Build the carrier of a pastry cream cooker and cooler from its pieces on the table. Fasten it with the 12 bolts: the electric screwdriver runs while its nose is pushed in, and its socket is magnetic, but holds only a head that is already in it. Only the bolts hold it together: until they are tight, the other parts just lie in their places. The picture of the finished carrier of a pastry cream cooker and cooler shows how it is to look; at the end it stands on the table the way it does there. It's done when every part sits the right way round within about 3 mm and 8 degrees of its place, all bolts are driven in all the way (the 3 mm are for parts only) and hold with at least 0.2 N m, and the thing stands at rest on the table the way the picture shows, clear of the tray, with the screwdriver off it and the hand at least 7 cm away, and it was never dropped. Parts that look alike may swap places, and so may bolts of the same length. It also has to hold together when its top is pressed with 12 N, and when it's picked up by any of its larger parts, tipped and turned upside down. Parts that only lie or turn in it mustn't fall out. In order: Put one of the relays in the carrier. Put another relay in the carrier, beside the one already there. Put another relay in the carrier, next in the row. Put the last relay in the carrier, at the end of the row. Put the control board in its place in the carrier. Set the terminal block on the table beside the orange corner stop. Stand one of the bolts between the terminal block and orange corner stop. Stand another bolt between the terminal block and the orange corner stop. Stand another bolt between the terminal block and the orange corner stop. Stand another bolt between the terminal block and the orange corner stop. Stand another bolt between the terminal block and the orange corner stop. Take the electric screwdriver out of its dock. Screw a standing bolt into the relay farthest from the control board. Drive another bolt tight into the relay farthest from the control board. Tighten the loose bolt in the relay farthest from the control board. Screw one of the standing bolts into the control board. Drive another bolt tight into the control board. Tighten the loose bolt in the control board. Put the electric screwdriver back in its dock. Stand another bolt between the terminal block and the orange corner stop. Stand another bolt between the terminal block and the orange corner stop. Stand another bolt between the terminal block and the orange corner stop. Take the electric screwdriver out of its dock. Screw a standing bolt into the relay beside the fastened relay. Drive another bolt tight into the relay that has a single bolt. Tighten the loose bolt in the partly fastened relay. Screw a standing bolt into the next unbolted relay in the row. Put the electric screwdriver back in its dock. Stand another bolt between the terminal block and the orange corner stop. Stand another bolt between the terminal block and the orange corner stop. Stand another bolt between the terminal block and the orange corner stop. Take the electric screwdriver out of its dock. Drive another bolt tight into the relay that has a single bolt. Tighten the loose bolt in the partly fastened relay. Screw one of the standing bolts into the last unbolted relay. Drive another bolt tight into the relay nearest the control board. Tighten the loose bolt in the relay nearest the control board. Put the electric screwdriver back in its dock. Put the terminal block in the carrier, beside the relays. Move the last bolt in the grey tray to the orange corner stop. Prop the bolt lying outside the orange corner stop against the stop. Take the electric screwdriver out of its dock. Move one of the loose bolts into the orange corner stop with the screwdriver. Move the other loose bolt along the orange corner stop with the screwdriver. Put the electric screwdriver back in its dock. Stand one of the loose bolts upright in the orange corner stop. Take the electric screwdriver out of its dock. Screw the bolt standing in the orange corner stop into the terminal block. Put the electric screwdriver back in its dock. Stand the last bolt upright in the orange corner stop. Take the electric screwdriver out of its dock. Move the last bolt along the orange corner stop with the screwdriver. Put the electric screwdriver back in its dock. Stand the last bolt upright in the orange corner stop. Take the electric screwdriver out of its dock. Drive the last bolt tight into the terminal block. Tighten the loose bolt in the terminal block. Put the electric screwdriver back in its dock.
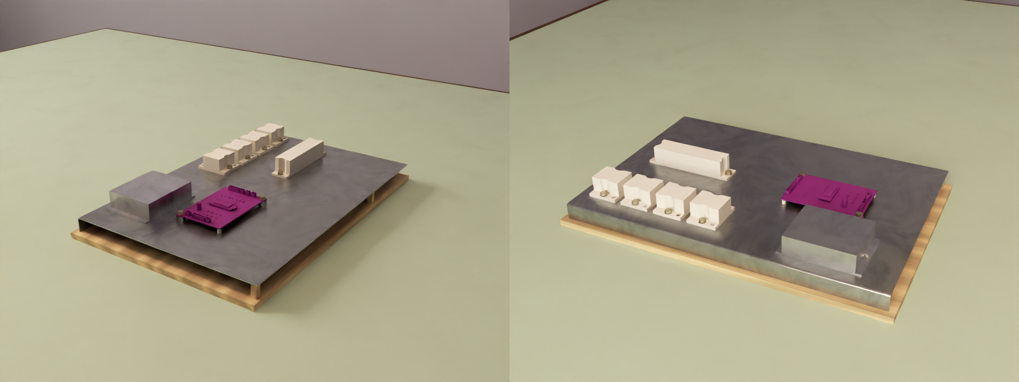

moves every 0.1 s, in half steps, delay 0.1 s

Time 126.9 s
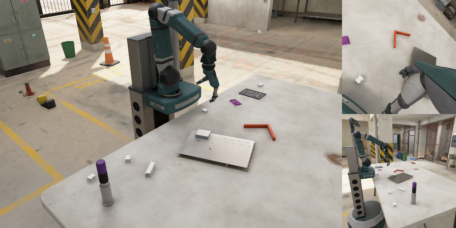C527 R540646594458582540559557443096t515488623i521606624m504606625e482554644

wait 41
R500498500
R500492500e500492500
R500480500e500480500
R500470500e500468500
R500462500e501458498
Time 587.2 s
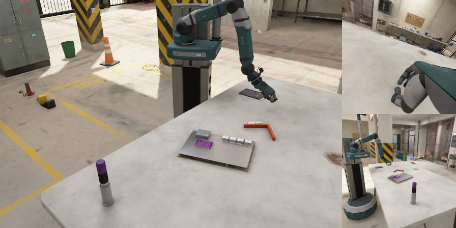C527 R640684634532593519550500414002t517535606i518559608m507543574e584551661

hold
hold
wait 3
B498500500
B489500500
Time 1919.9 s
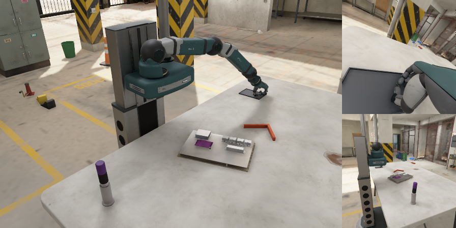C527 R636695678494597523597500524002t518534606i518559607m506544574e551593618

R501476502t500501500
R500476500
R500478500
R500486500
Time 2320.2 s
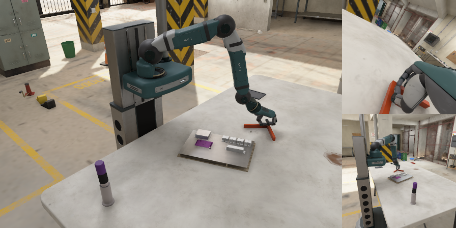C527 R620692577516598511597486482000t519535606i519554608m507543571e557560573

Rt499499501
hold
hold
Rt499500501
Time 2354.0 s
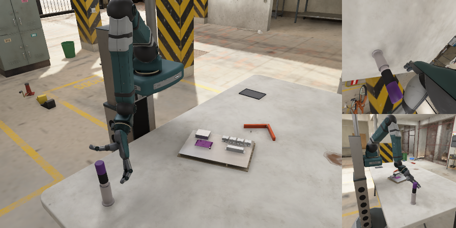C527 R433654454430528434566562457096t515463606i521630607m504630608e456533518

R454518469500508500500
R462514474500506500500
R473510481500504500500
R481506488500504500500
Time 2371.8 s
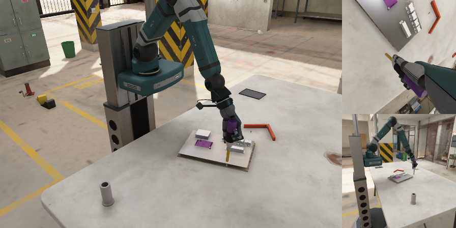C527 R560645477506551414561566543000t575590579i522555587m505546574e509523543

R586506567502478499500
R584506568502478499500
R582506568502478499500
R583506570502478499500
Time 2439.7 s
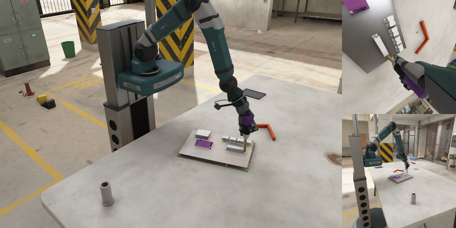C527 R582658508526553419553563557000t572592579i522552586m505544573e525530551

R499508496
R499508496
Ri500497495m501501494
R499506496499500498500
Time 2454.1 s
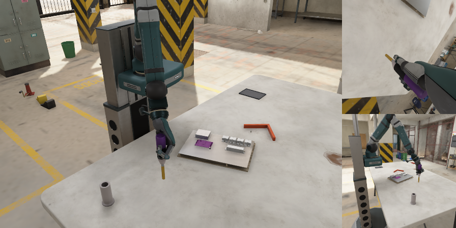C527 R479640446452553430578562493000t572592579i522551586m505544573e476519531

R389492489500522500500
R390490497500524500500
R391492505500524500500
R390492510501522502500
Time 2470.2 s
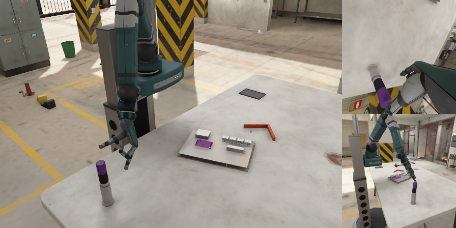C527 R446647461436553444574562473072t515487623i516604624m506544576e463519531

Rt500506501i500495501
Rt500514501i500487501
Ri500487501
Rt500511501
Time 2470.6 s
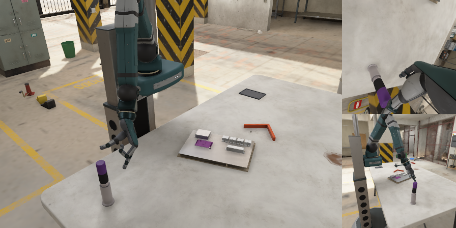C527 R446647461436553444574562473055t515498625i516592626m506544574e463519531

Ri500492489
Rt500501497i500490484
Rt500505494i500490483
Rt500510487i501491490
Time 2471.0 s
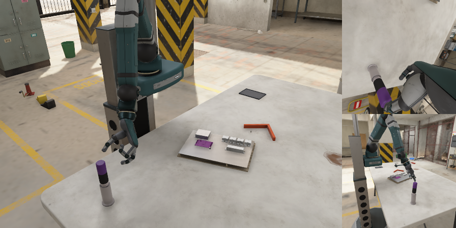C527 R446647461436553444574562473043t516504624i516581614m506544574e463519531

Rt500511483i501490496
Rt500510486i501490499
Rt501509493i502488500
Rt501510498i501488500
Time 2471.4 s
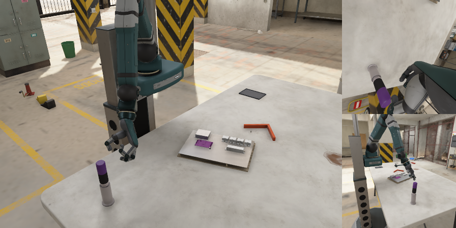C527 R446647461436553444574562473025t516517607i517569608m506544574e463519531

Rt501511500i500495500
Rt501509500i500495500
Rt501506500i500498500
Rt500507500
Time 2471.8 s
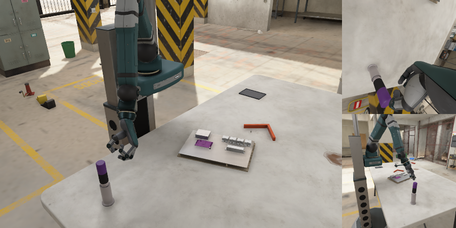C527 R446647461436553444574562473007t517529607i518560608m506543574e463519531

Rt500499498i501496498m500500499
Rt501506496i502490495m500500497
Rt501511493i503485491
Rt502514493i503487492m500500497
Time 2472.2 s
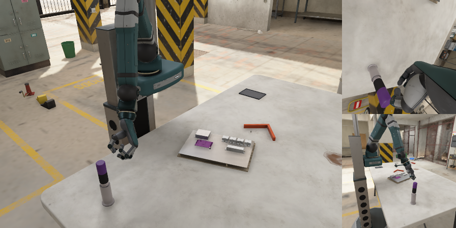C527 R446647461436553444574562473000t518536603i520551604m506543572e463519531

Rt501509496i501495497m500500497
Rt499497504i498509505m500500502
Rm500500502
Rm500500504
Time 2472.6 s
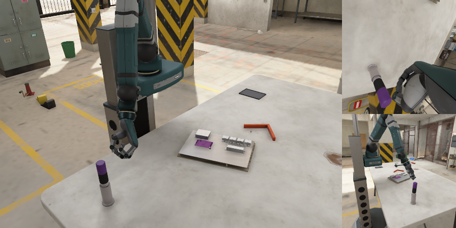C527 R446647461436553444574562473000t518538604i520553605m506543571e463519531

hold
Rm500500502
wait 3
R511502501501500497500
R536506501499502492500
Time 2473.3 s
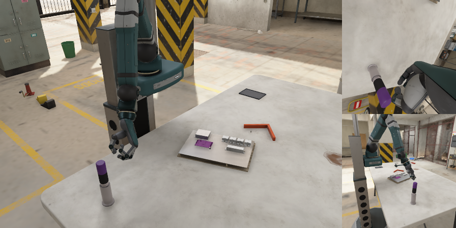C527 R446647461436553444574562473001t517535606i518559608m506543574e463519531

R563510505498502488500
R583514509499504484500
R594516512500504479500
R599518515500504479500
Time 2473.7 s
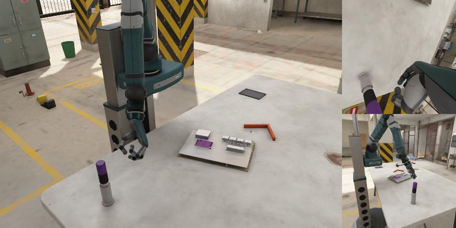C527 R460649463440559446579554471001t517535606i518559608m506543574e470519530

R601518520502504479500
R600518525502502479500
R601518527502502480500
R600518531504502480500
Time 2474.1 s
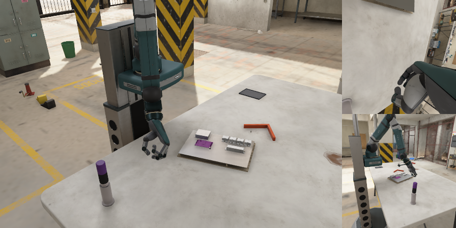C527 R478653467447567448585543469001t517535606i518559608m506543574e477520530

R599516536504502480500
R597516541506502479500
R596518545507502481500
R597520547508502481500
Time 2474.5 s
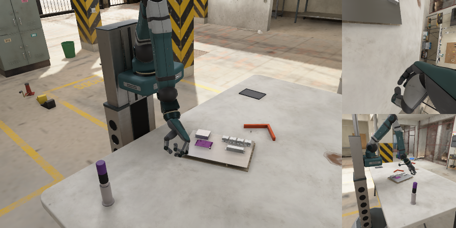C527 R501658475458577452590529468001t517535606i518559608m506543574e490522530

R595520549508502481500
R592520552508502481500
R589520556509502482500
R588518558511502482500
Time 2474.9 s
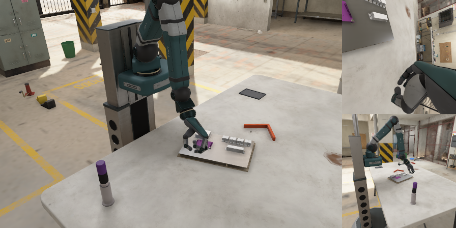C527 R521663486469585458593519468001t517535606i518559608m506543574e501525532

R586518559511502482500
R583520564512502484500
R580518567514500483500
R577516570514502485500
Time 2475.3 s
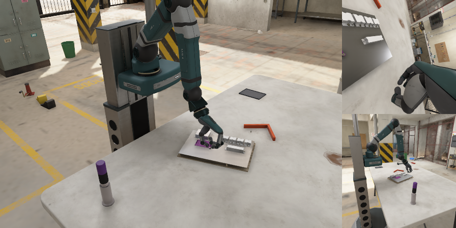C527 R539667499479592466594510468001t517535606i518559608m506543574e511528537

R576516574514502485500
R577518576514502485500
R573520578516502484500
R569518579517502486500
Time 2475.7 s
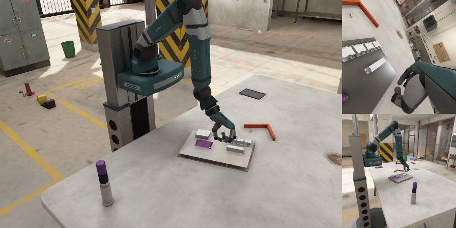C527 R553670512488596475595504468001t517535606i518559608m506543574e519531541

R563516581517502488500
R560516582517502488500
R556518585517502488500
R556518589520502490500
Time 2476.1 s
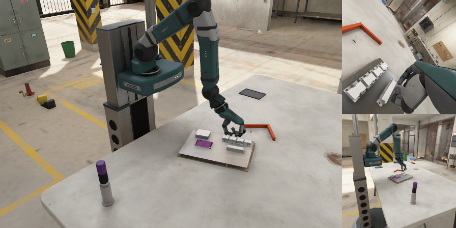C527 R568675531497599489594499466001t517535606i518559608m506543574e530536552

R552518591520504491500
R549516594520504491500
R545516595520504491500
R540518594520504491500
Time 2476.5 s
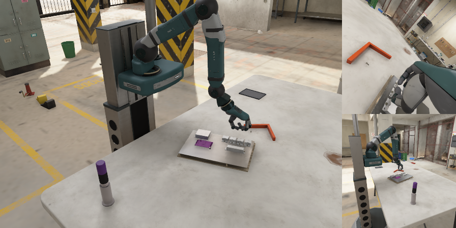C527 R578678549503600501593498463001t517535606i518559608m506543574e536539559

R535520592521504493500
R532518588520504496500
R525516578518502496500
R517510560513502496500
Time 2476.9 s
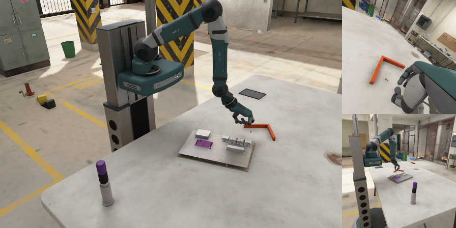C527 R586682568507598516592500460001t517535606i518559608m506543574e542544570

R510508539508502498500
R504504520
R502500506502500499500
hold
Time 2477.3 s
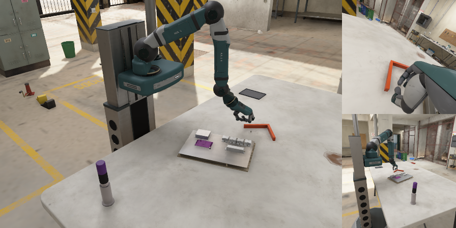C527 R589684577509597522591501459001t517535606i518559608m506543574e544546575

hold
hold
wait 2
B505500500
B517500500
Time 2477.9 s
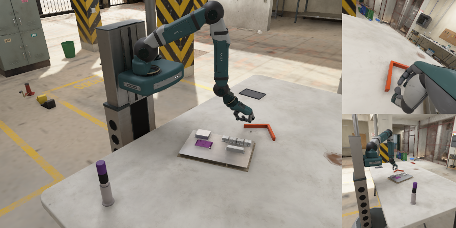C527 R589684577510597522591501459001t517535606i518559608m506543574e545546574

R502502499 B527500503
R503504503 B528501508
R502500512500498500500 B517501509
R498496513
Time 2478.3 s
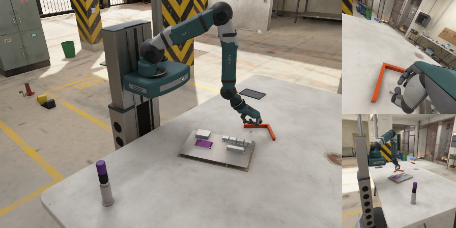C527 R597684570509597523591501458001t517535606i518559608m506543574e551546568

R497496505
R497500490500502500500
R499502484
R499500490500502500500
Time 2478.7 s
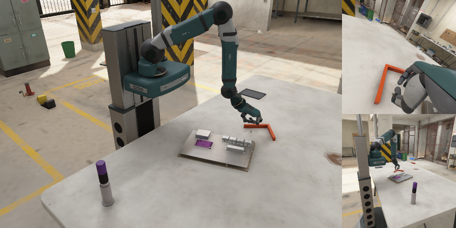C527 R597684571509597523591501459001t517535606i518559608m506543574e552546569

R499498498
hold
hold
R501500502
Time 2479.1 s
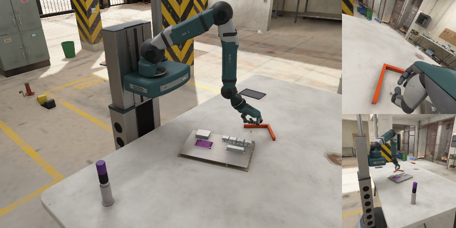C527 R597684570509597523591501459001t517535606i518559608m506543574e552546568

R500500500 B500500500
hold
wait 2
E511502
E533508
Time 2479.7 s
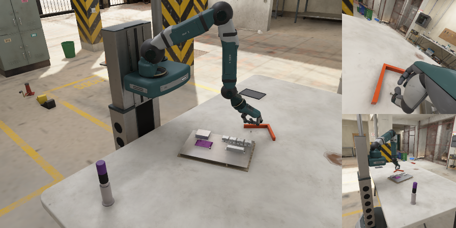C527 R597684570510597523591501459001t517535606i518559608m506543574e552546568

E564516
E595525
E622532
E642537
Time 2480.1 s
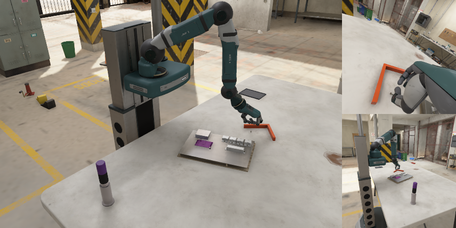C527 R597684570510597523591501459001t517535606i518559608m506543574e552546568

E653539
E656540
E648538
E632534
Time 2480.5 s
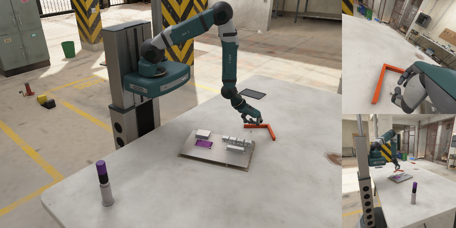C527 R597684570510597523591501459001t517535606i518559608m506543574e552546568

E607527
E576519
hold
hold
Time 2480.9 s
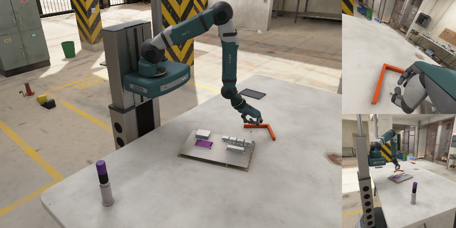C527 R597684570510597523591501459001t517535606i518559608m506543574e552546568

hold
hold
hold
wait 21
R491506495500502500500
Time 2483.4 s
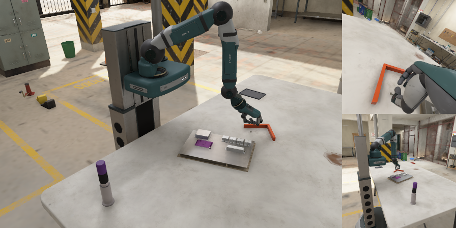C527 R597684570510597523591501459001t517535606i518559608m506543574e552546568

R481518487502504499500
R480524485501506497500
R483526488
R488518494500502500500
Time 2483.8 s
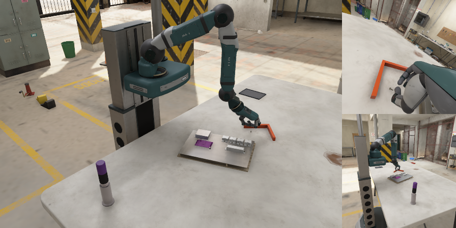C527 R594688568511597523590500456001t517535606i518559608m506543574e554551566

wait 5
R500500500
hold
hold
hold
hold
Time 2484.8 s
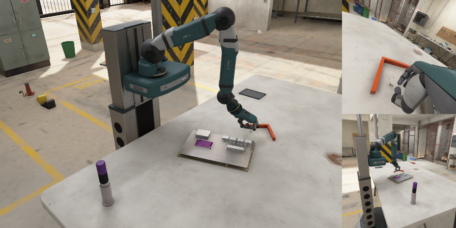C527 R593690568511597523589500455001t517535606i518559608m506543574e554551566

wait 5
R505502502
R517506508504502498500
R520512508
R516518506504502498500
R510520502
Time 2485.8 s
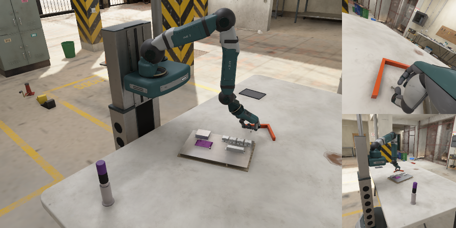C527 R596691569512596524589500455001t517535606i518559608m506543574e555553567

R504520500
R503518501
R500516500
R498512501
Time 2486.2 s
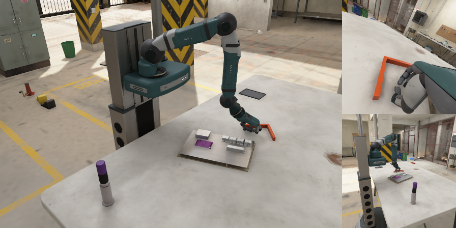C527 R597695569513596525589500454001t517535606i518559608m506543574e557558567

hold
hold
hold
hold
Rt501499501i500501500
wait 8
Rt500498501i499500501
hold
hold
hold
hold
